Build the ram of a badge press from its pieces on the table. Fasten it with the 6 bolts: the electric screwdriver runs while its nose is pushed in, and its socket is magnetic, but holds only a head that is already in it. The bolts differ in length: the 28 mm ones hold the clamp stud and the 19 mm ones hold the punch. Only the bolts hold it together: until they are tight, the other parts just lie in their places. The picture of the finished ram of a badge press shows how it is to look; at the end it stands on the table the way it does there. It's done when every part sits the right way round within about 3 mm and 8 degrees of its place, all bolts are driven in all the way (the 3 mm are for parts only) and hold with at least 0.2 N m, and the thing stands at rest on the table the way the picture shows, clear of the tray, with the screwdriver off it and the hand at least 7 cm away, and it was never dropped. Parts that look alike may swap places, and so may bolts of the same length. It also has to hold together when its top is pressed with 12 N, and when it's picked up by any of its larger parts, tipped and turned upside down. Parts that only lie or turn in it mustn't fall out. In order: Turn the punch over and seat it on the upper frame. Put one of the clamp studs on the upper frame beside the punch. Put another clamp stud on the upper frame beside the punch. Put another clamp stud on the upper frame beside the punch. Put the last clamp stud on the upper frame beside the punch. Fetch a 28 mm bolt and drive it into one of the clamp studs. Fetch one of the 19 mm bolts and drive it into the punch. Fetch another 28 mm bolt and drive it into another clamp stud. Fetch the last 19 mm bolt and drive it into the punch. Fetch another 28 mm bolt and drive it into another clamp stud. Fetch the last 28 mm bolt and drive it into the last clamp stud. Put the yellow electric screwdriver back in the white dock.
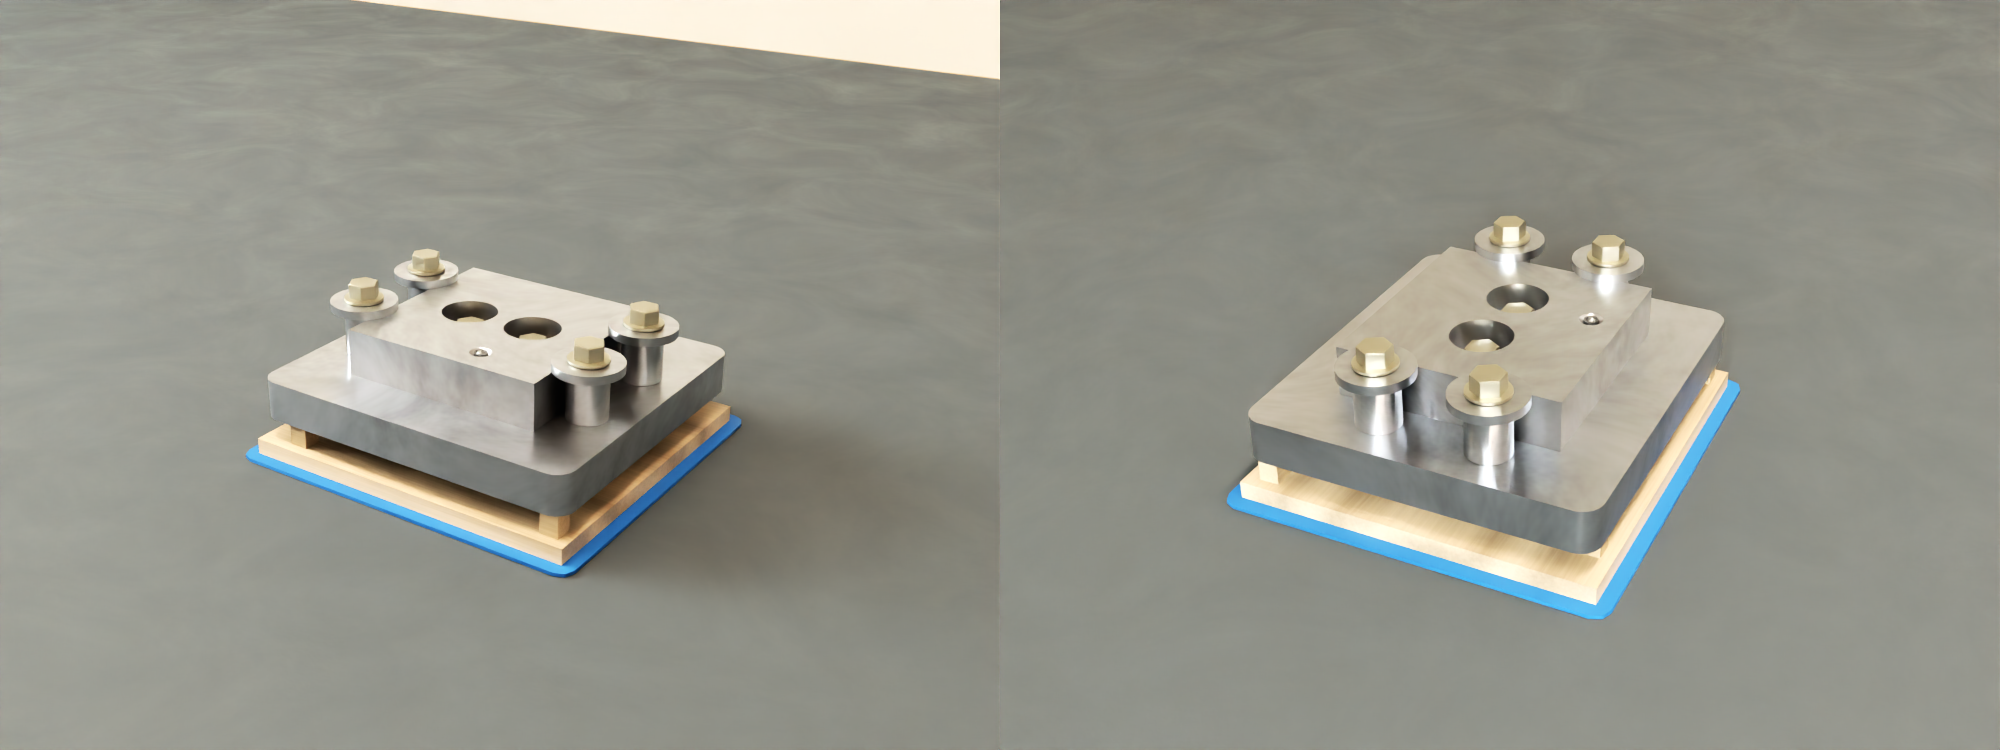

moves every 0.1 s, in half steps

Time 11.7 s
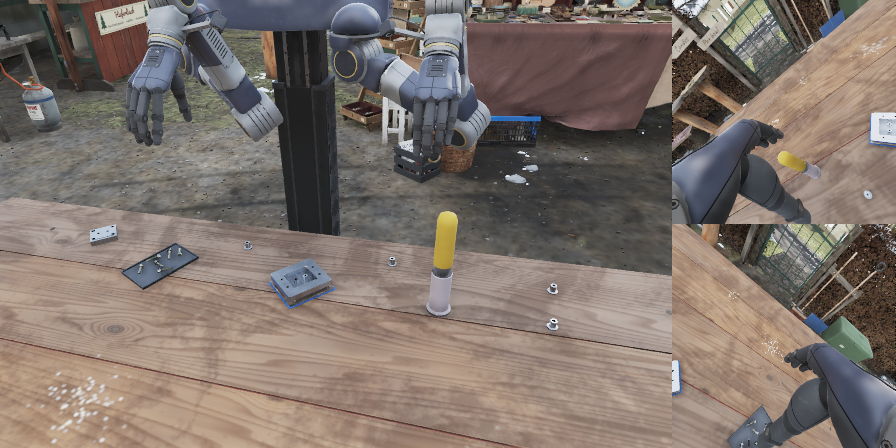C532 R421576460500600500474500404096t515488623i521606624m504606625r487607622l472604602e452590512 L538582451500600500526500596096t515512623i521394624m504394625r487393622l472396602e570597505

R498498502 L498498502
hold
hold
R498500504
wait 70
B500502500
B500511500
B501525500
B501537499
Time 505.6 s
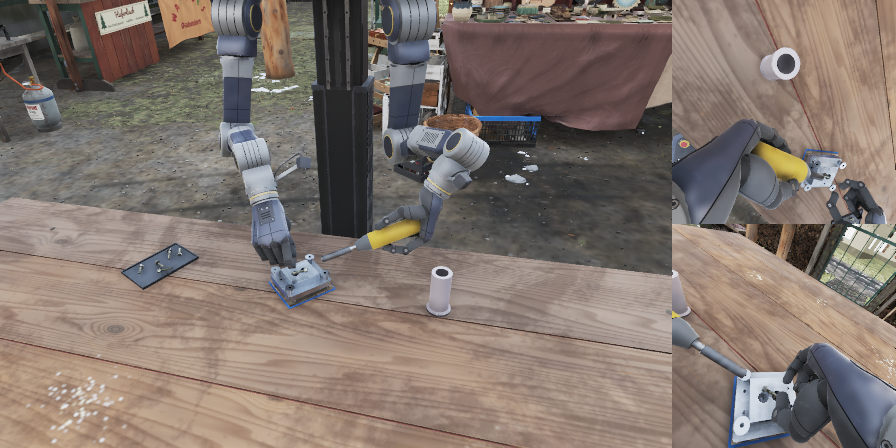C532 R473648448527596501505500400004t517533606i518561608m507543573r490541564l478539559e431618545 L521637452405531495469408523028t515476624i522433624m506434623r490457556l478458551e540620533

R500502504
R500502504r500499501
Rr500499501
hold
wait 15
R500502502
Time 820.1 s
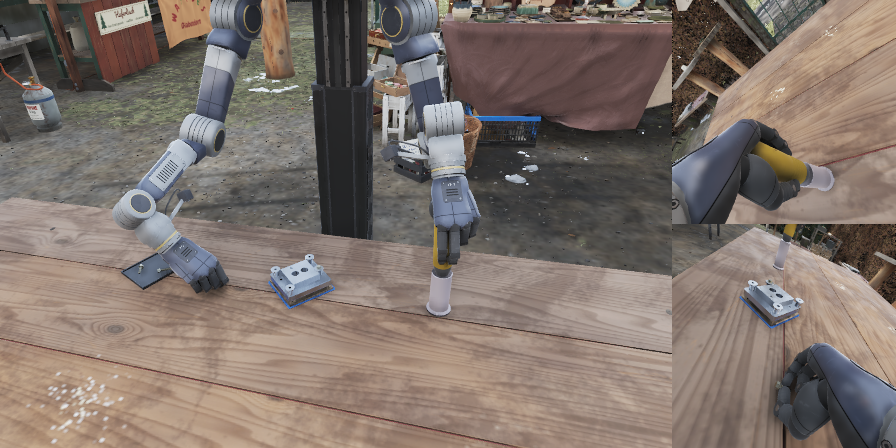C532 R427666454515597521583499445000t518540604i519555606m507544565r490541557l479541552e415607527 L546629426506600503500497600028t516478624i522434624m506435622r490457556l478458551e559615516

Rm500501498
Rt500503499m500501499r499502500
Rr499501500
hold
Rm500500501
Rl500500501
hold
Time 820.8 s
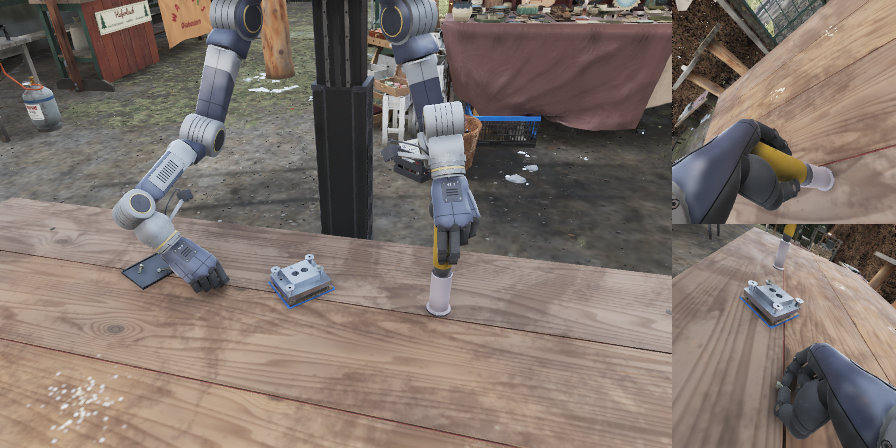C532 R427666454515597521583499445000t518540605i520555607m507545564r490542557l478541552e415607527 L546629426506600503500497600028t516478624i522434624m506435622r490457556l478458551e559615516

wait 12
Rt501503499
hold
hold
hold
L502504498
R502500502 L502498498
R502496502 L502488498t502469490i500507498
R502486504i500496498 L502470496
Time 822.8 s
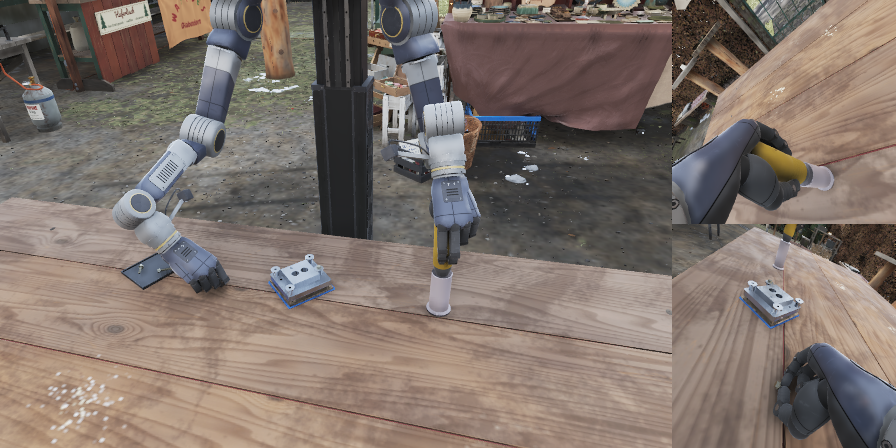C532 R427666453515597521583499445000t519540605i520555607m507545564r490542557l478541552e415607527 L546629426506600504500496600028t516478624i523434624m506435623r490457556l478458551e560615515

R502476504t500504498i500495497m500500499l501500500 L500448496
R504466502500502500500r500501499l501500499 L498428500
R508460501502504498500t500505498 L496422504i498509497m500508497
R518460500504508496500m500500499l500500499 L494424503
R526464499504510496500 L492430499
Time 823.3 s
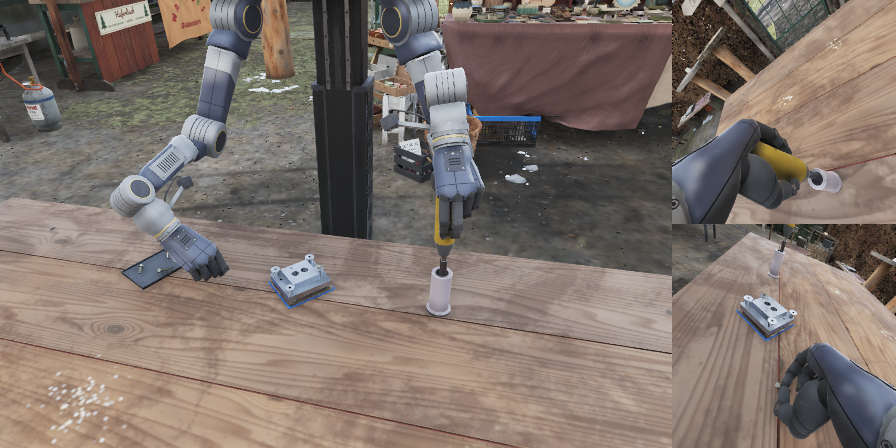C532 R430657453517596522581499442000t518540605i519555607m507545563r490543556l478541551e415608529 L545612426506600503500497600028t516476624i523433624m506434623r490457556l478458551e564610505

R532470496505514493500 L494440501500498502500
R536476498507516491500 L496454504501494506500
R540482499505518491500 L493472513505486511500t502471490
R542484499505518491500 L490486521510476517500e499494488
R542484497505518489500 L489496529513468525500
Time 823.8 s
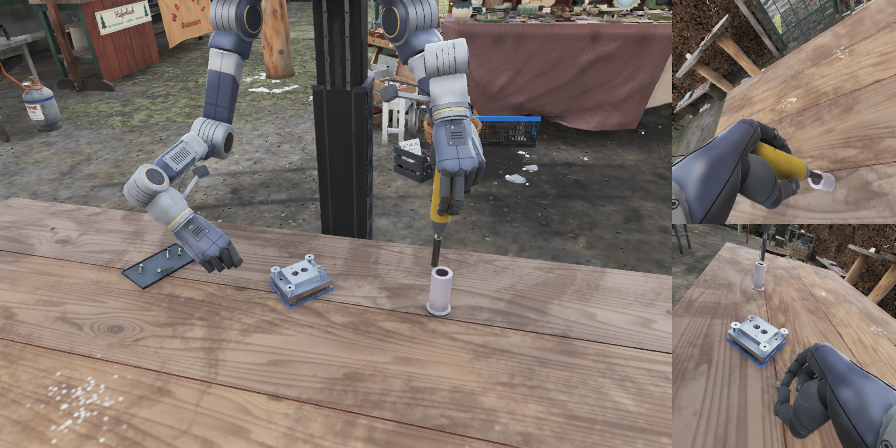C532 R440651452527593524572497430000t518540605i519555607m507545563r490543556l478541551e419611531 L543603428497600507490493599028t516476624i523432624m506433623r490457556l478458551e566606498

R540484497505518489500 L488502536515462528500
R538486498507518491500 L484510536518460530500
R538488498507518491500 L484514536518458532500m500509497
R540492497505518491500 L484514536518460532500t502472490e484516518
R542492499505518491500 L486514538516460530500e507512525
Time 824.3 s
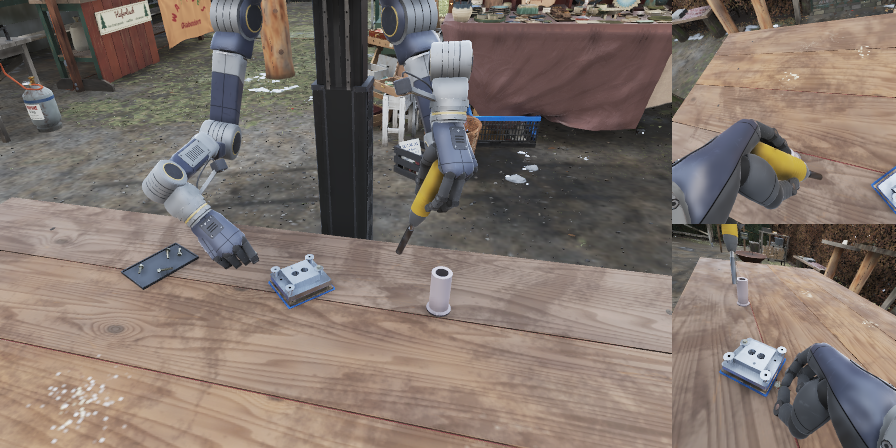C532 R451648451538590524560496420000t518540605i519555607m507545563r490543556l478541551e423613534 L538605436467593514462473589028t516476624i523432624m506433623r490457556l478458551e560610501

R544492501507518491500 L489516542516460530500e524510533
R544492501507520489500 L487520542518460532500e519512540
R544494501505520489500 L485522540518460532500e501516542
R544496497505518491500 L482522538518460530500
R544498497507518491500 L483524540518458530500
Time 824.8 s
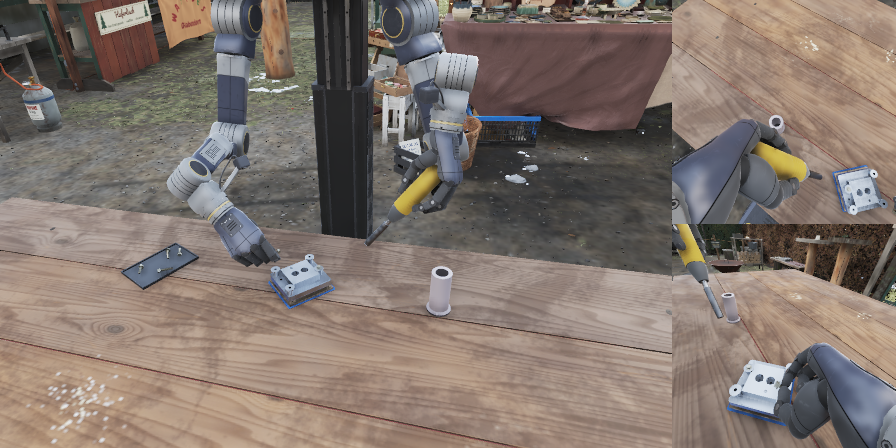C532 R465646450550584521543497410000t518540605i519555607m507545563r490543556l478541551e428616538 L532611447434575508444444561028t516476624i523432624m506433623r490457556l478458551e561614513

R544500495507520491500 L483526540518458532500m500510496
R542502495505518491500 L485528540518460532500
R538504498503516492500 L484530538518462530500
R530514499503514494500 L482532538515462528500
R520524498504510496500 L478534535515464526500
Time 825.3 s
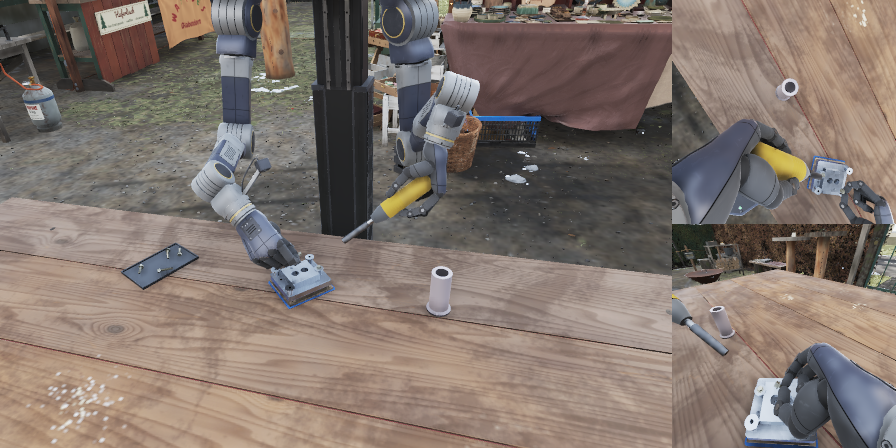C532 R476647448559579517528499404000t518540605i519555607m507545563r490543556l478541551e431617541 L527619457416552489447420528028t516475624i523432624m506433623r490457556l478458551e546620530

R508528501502506496500 L475536527512472521500
R502526504 L476536517508482515500
R500520502 L479532508505490507500
R500510502 L482526502502496504500
L486520502
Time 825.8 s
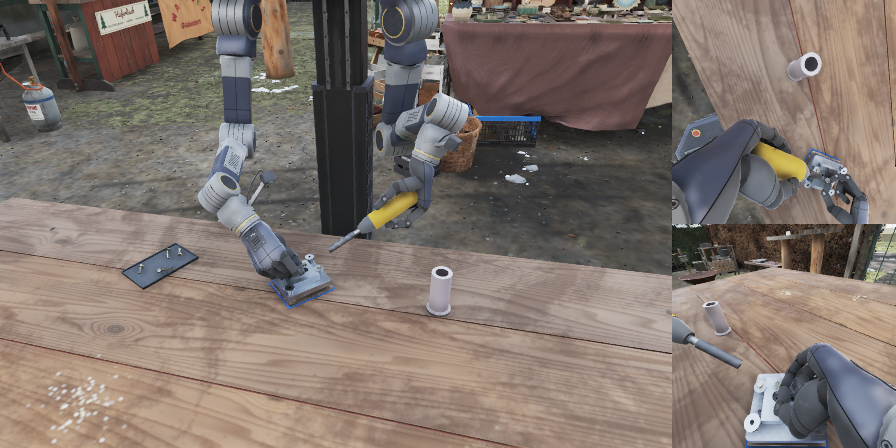C532 R477653448561578516525500403000t518540605i519555607m507545563r490543556l478541551e432617542 L521628460412543478454412514028t516475624i523432624m506433623r490457556l478458551e535619542

L492512501
hold
hold
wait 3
Lt501473491
hold
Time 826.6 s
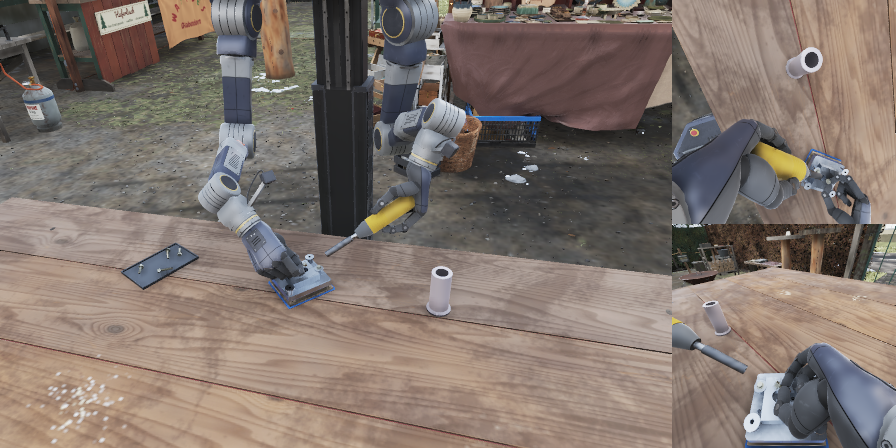C532 R477653448561578516525499403000t518540605i519555607m507545563r490543556l478541551e432617542 L520630459412542478454412514028t516475624i523432624m506433623r490457556l478458551e535619543

hold
Lm500511496
Rt500504498
hold
hold
hold
Lt502473491
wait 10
Ri501494497
hold
hold
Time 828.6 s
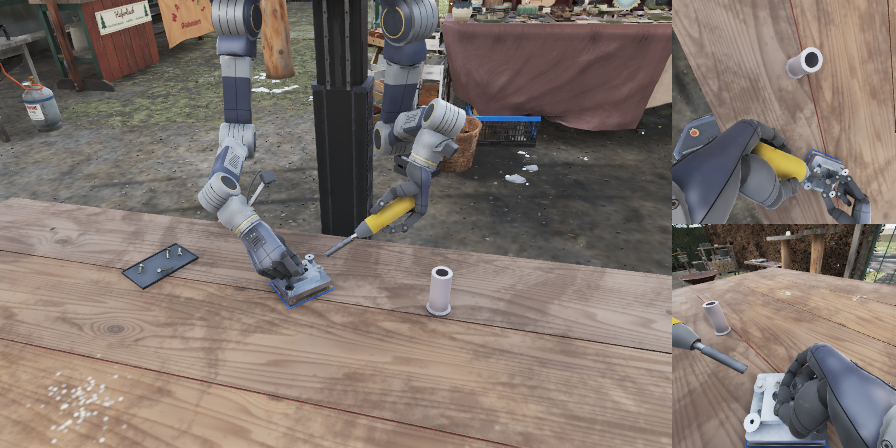C532 R477653448561578516525499403000t518540605i519554607m507545563r490543556l478541551e432617542 L520630459412542478454412514028t516475624i523432624m506432623r490457556l478458551e535619543

hold
hold
hold
hold
Lm500511495
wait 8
Lm500512495
hold
hold
hold
hold
R498500500 L496500502
R496502500 L492502503
R492504501500500502500 L488506499498500502500
R488506501 L484508498
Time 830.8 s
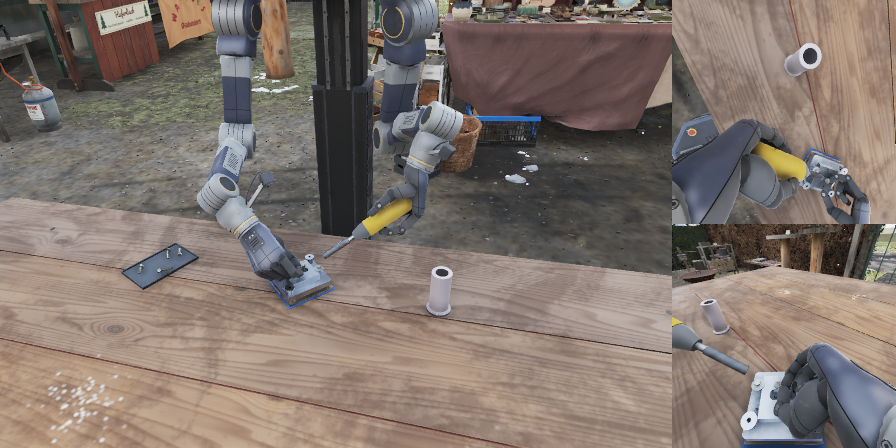C532 R476654448560578516525500403000t518540605i519554607m507545563r490543556l478541551e432617542 L518632459412541478455412515028t516475624i523432624m506432623r490457556l478458551e534619544

R490506501 L481508496
R494506501 L481506496500500502500
R494504501 L482508498
R494504501 L482508498498500502500
L484508500
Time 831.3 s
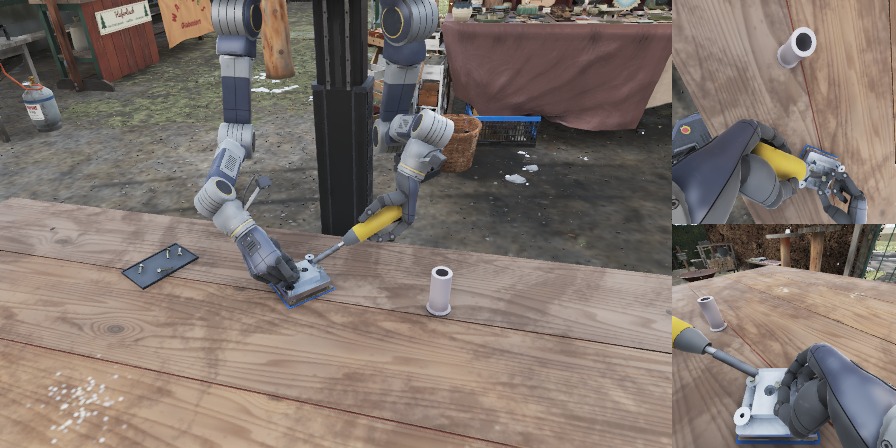C532 R474656447561578516525500403000t518540605i519554607m507545563r490543556l478541551e432617542 L513634458411540478456411515028t516475624i523432624m506432623r490457556l478458551e534619545

L488504501500500502500
Rt500505498 L494502503t502472491i499515497m500517494
hold
L500498502
Lt503472490
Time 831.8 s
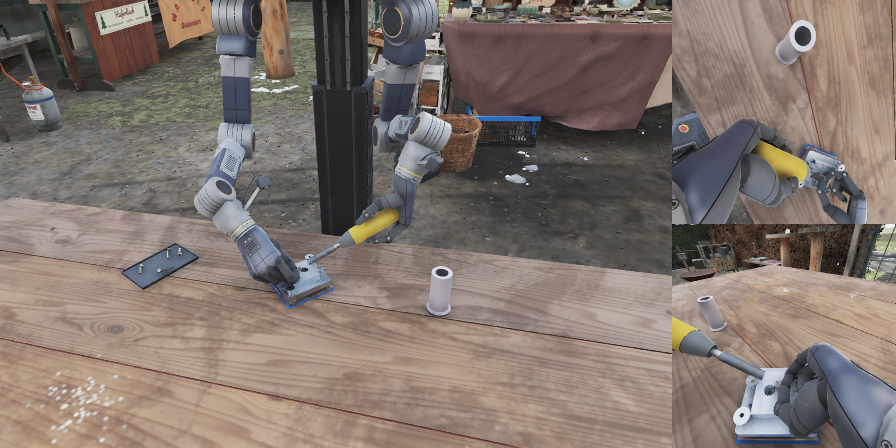C532 R474656447560578516525500403000t518541605i519554607m507545563r490543556l478542551e432617542 L512635458411539478457411515025t516473624i523433625m506433624r490457556l479458551e534619546

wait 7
Ri501494496
hold
hold
Lt504472490
hold
Lm499517492
hold
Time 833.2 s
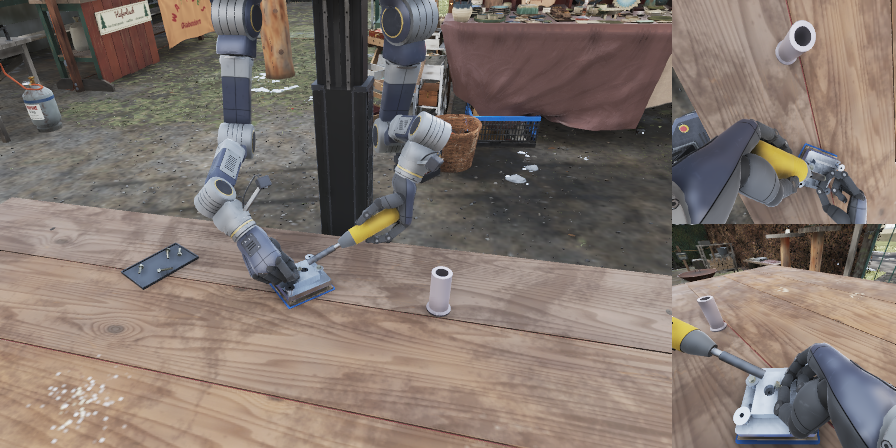C532 R474656447560578516525500403000t518541605i519554607m507545563r490543556l478542551e432617542 L512635458411539478457411515025t517473624i523433625m506433624r490457556l479458551e534619546

hold
Lt502472490
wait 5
Rt500504498
hold
hold
hold
hold
Lt501472490
hold
hold
hold
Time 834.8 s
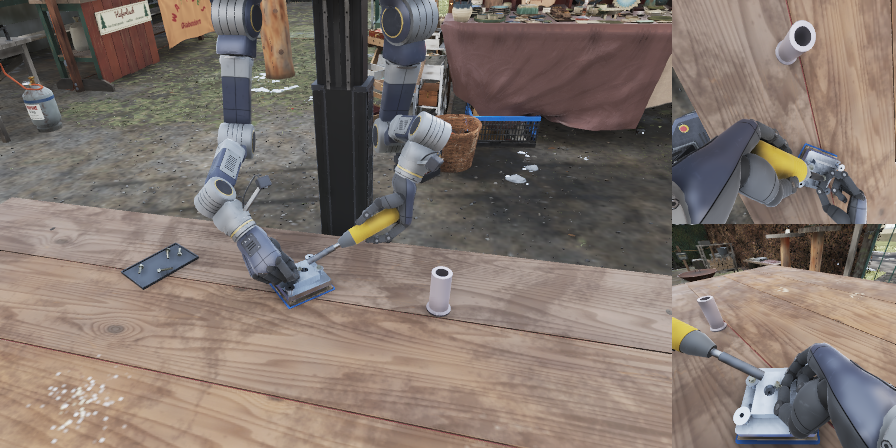C532 R474656447560578516525500403000t518540605i519554607m507545563r490543556l478542551e432617542 L512635458411539478457411515025t516473624i523433625m505433624r490457556l479458551e534619546

hold
hold
Li498515495
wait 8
L498498502
L496500500
L492504501
L490506499
L490506501
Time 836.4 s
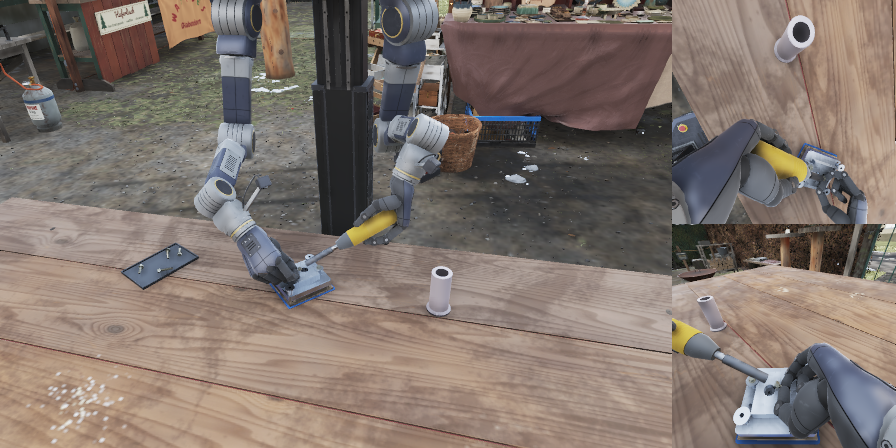C532 R474656447560578516525500403000t518540605i519554607m507545563r490543556l478542551e432617542 L511636457411539478457411515025t516473624i523433625m505433624r490457556l479458551e534619546

L490504501t503473491
R498498502 L490504501
L490504501
L492502501
Rt500505498i501496498 L492500501t502469488m500514496
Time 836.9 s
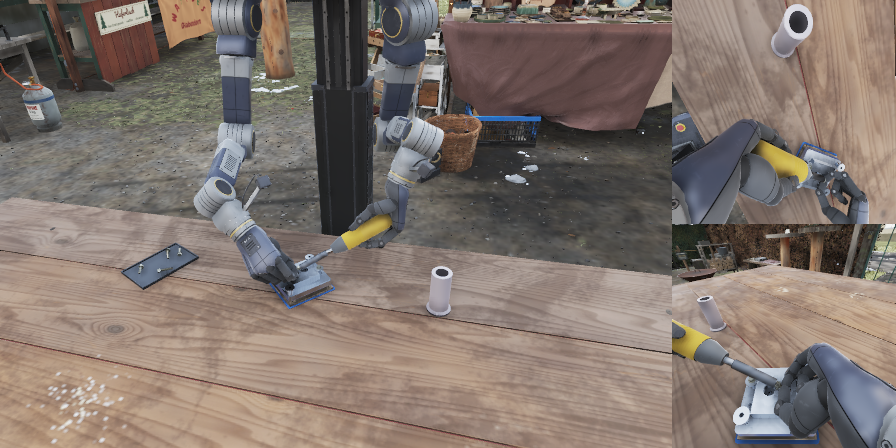C532 R474656447560578516525500403000t518541605i519553606m507545563r490543556l478542551e432617542 L508638457411540478457411515023t517472624i523434625m505434624r490457556l479458551e534619547

L492500501i499514496
Rt500503499i500497499
Rt500502499i500498499m500500502r500499501l500500501
Rm500500503r500499502l501499502 L492500501t503472489m500515494
Lt503473490i498513496
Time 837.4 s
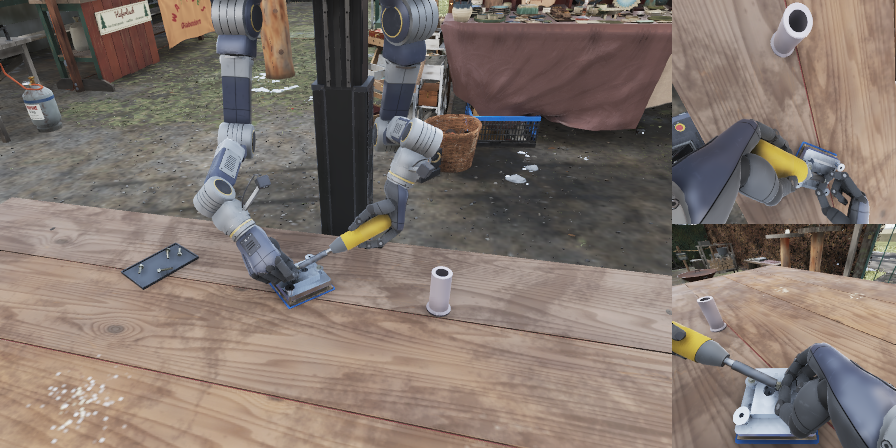C532 R474656447560578516525500403000t518541605i519553607m507545564r490543557l478541551e432617542 L508638457411540478457411515022t515471624i524434625m505433625r490457556l479458551e534619547

Rt501502499m500500502r500499502l500499502 L492500501t503474490i498512496m500514494
L492500499t503475491m501514495
Rl500500501 Lm501513495
Rr500500501 L490500501
Rm500499501
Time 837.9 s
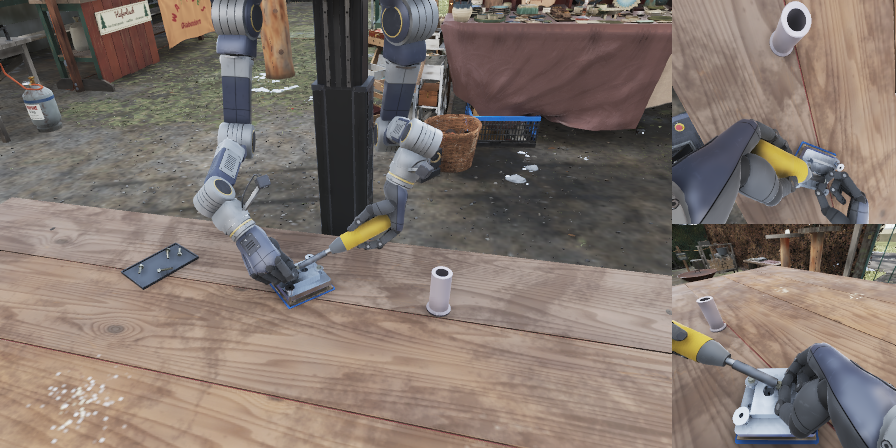C532 R474656447560578516525500403000t518541605i519553607m507545566r490541559l479540554e432617541 L507638456411539478457411515023t515472624i523435625m506433625r490457556l479458551e534619546

L492502501i499511497
Rm500500501 L492502499
Lt504475492
hold
Lt505476492
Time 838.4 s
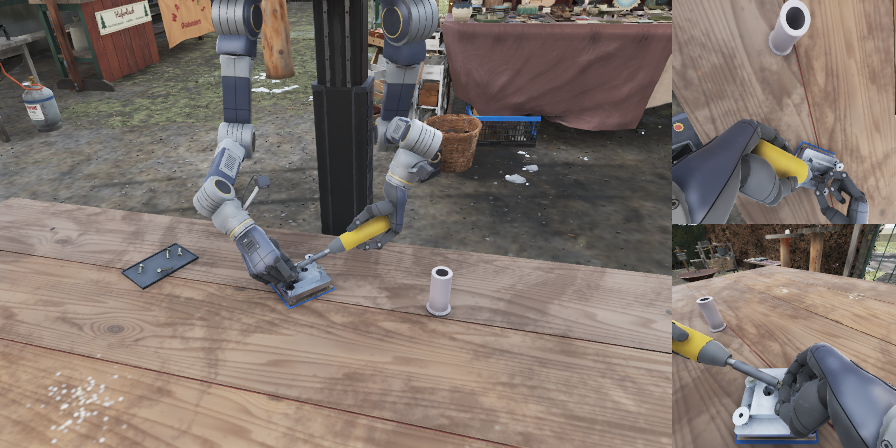C532 R474655447560578516525500403000t518541605i519553607m507544567r490542560l479540554e432617541 L507638456410539478458411515023t515472624i524435625m506433625r490457556l479458551e534619546

Li498510497
hold
hold
Lt504475491i498511497
hold
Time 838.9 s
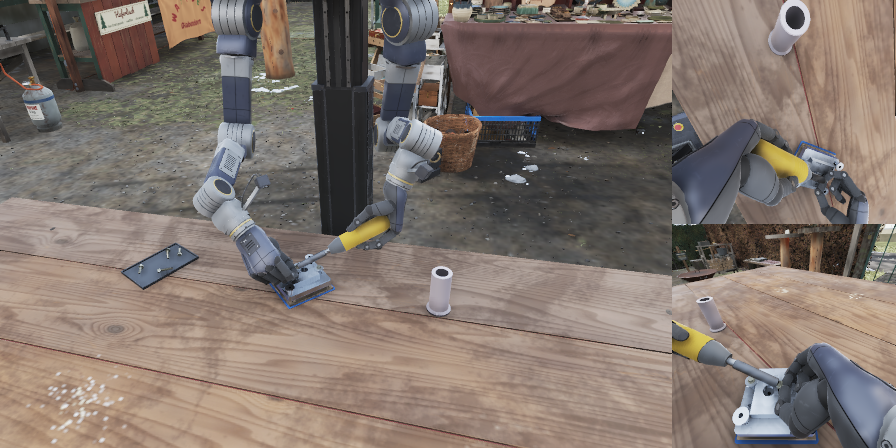C532 R474655447560578516525500403000t518541605i519553607m507544567r490542560l479540554e432617541 L507638456410539478458411515023t516472624i524435625m506434625r490457556l479458551e534619546

Lt505475491
hold
Lm499513494
hold
hold
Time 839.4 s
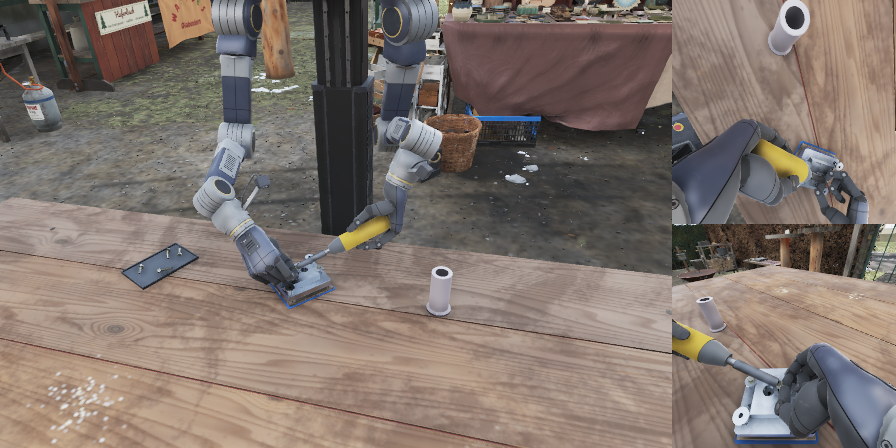C532 R474655447560578516525500403000t518541605i519553607m507544567r490542560l479540554e432617541 L507638456410539478458411515022t518472624i523434625m505434624r490457556l479458551e534619546

Li498512496
Lt503474491
Lm501513495
hold
Lt502473490i499513496m500514494
Lm500514494
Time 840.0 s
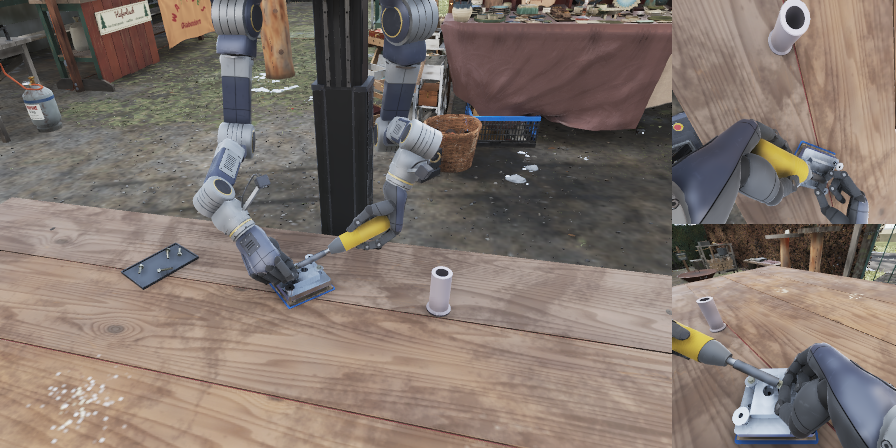C532 R474655447560578516525500403000t518541605i519554607m507544567r490542560l479540554e432617541 L507638456410539478458411515022t517472624i523434625m506434625r490457556l479458551e534619546

Lt502474491
Lt503474491i498512496
Rt501502500
Lt503475491
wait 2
Li498511497
hold
L492502501
L490502501
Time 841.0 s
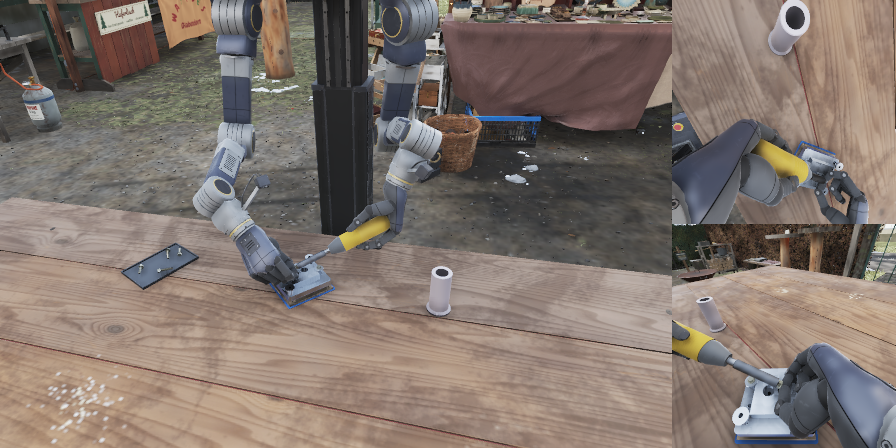C532 R474655447560578516525500403000t518541605i519554607m507544567r490542560l479540554e432617541 L507638456410539478458411515023t517472624i523434625m506434625r490457556l479458551e534619546

L490502501
hold
L492502499
hold
L492504501
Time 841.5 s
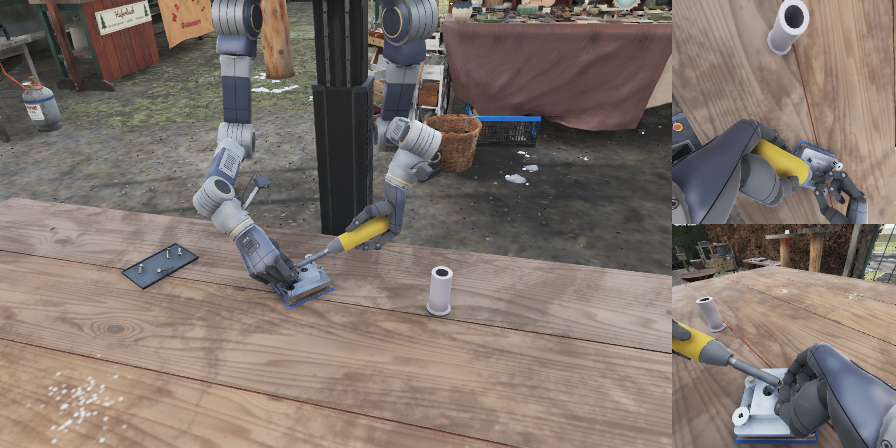C532 R474655447561578515525500403000t518541605i519554607m507544567r490542560l479540554e432617541 L506638456410539478458411515023t517472624i523435625m506434625r490457556l479458551e534619546

L494504503500500498500i499511497m500513494
L494504503
L492504503t503475492e490498503
hold
L492500503
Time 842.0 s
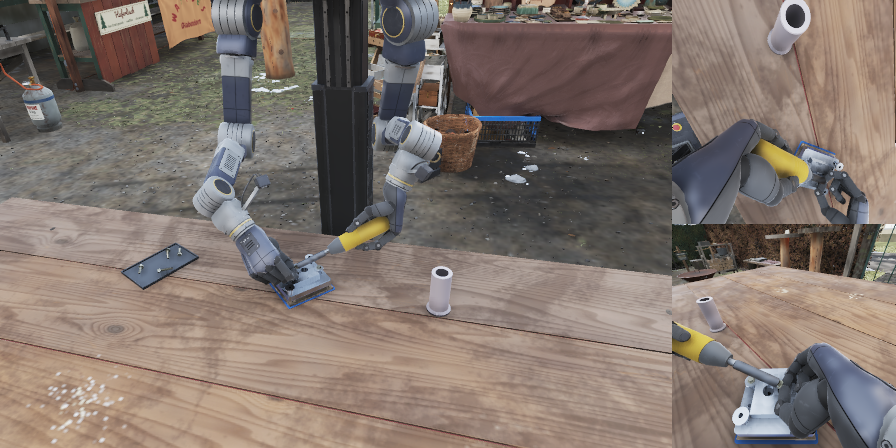C532 R474655447560578516525500403000t518541605i519554607m507544567r490542560l479540554e432617541 L506639456410538478458411515023t517472624i524435625m506434625r490457556l479458551e533618547

Li498510497
L490498501t503476492
L490498499
L492500499t503475492
Li499511497m500514494
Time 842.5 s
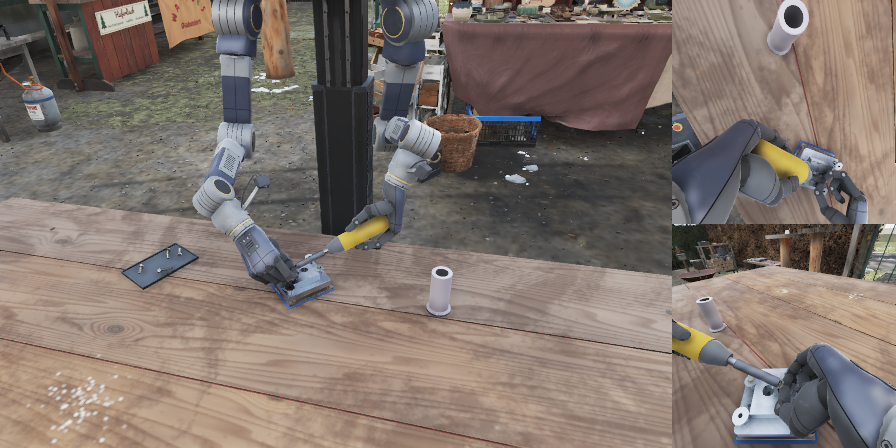C532 R473655447561578515525500403000t518541605i519554607m507544567r490542560l479540554e432617541 L506638456410539478458411515023t517472624i523435625m506434624r490457556l479458551e533619546

Ri501496498m500500499r500500499 L494504501t503474491
Rt502503499m500500498r500501498l500501499
Rt502504499i501495498m500500497l500501498
Rr500501498 Lt503475492
Rm500501498l500500498
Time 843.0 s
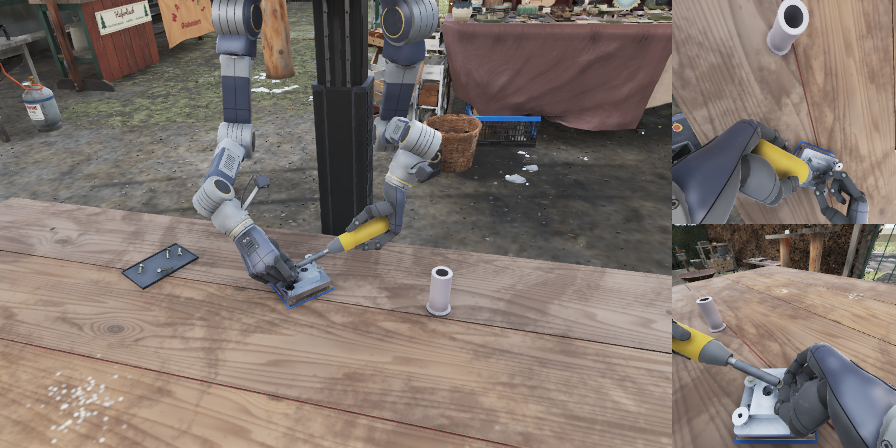C532 R473655447561578515525500403000t518541605i519553607m507545564r490543557l479541552e432617541 L506639456410539478458411515023t517473624i524435625m506435625r490457556l479458551e533619546

Rr500501498 Li498510497
Lm500513494
Rm500500499 Lt503476492
Rl500501500
Lt503475492
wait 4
Lm500514493
hold
hold
hold
